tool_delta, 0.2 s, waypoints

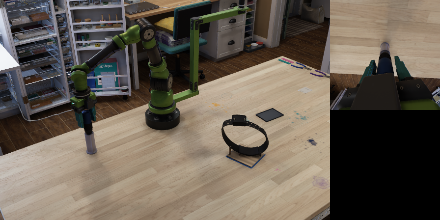R -349 839 1321, 1 100 0, -66 1 -75, 54. Camera 1757, -1 52 86, 100 3 0

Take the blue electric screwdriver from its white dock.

R500500516500500500490
